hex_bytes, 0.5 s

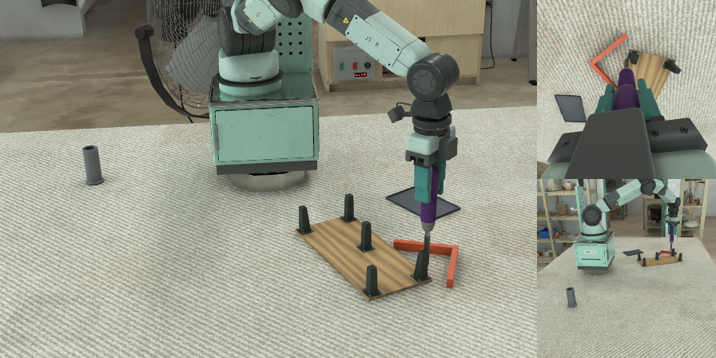R 272 655 1321, 1 100 0, -67 1 -75, 35. Camera 840, -2 42 91, 100 4 0

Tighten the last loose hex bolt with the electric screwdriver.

7D4844856800800800FED
